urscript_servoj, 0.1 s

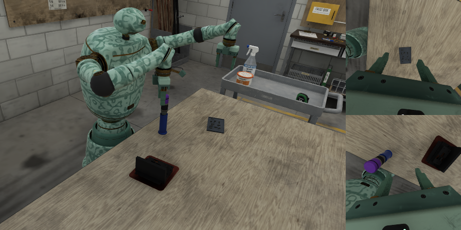R joints 114 37 -77 112 151 -131 82, 460 -141 244, 1 0 -100, 68 -73 0, 62. L joints 126 47 -89 79 157 -141 4, 565 321 310, 0 0 -100, 100 9 0, 76. Torso joints 210. Base. Camera 1035 -1034 784, -43 75 -50, 84 53 9
servoj([1.9841, 0.6414, -1.3522, 1.9506, 2.6396, -2.2836, 1.4317]) # right
rq_move(110) # right
servoj([2.2062, 0.8163, -1.5549, 1.3771, 2.7408, -2.4625, 0.0767]) # left
rq_move(79) # left
set_torso([0.210])
set_base([0.000, 0.000, 0.0000])

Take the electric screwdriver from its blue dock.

servoj([1.9911, 0.5285, -1.3305, 1.9580, 2.6758, -2.2906, 1.4167]) # right
servoj([2.2014, 0.8153, -1.5537, 1.3756, 2.7368, -2.4608, 0.0748]) # left
set_torso([0.211])
set_base([0.000, 0.000, 0.0001])
